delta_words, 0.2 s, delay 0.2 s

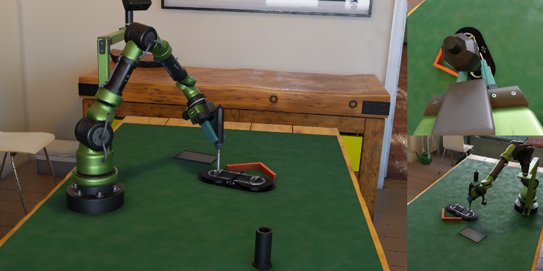R 60 549 1822, 50 76 -41, -63 0 -77, 28. Camera 1449, 1 29 96, 100 -3 0

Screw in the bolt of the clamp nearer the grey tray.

R right 1 down 3 away 2 tipaway 0 close 28
